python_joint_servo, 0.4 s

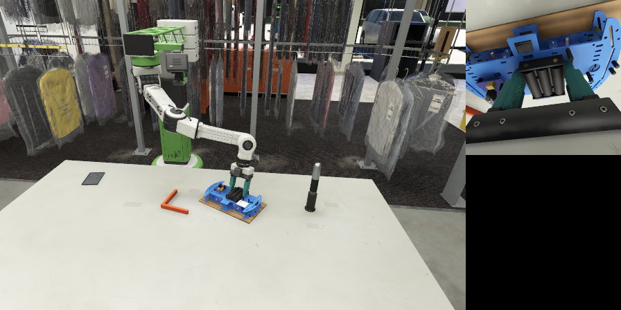R joints -30 77 -99 64 69 -85 127, 742 517 63, 23 -12 -97, 48 88 0, 61. Torso joints 392. Base. Camera 1821 567 810, -88 -7 -46, -8 100 2
arm.servo_j([-0.526, 1.347, -1.720, 1.116, 1.209, -1.491, 2.209])
arm.gripper.move(0.061)
torso.move(0.392)
base.move(0.000, 0.000, 0.000)

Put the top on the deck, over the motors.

arm.servo_j([-0.523, 1.344, -1.720, 1.109, 1.207, -1.486, 2.200])
arm.gripper.move(0.045)
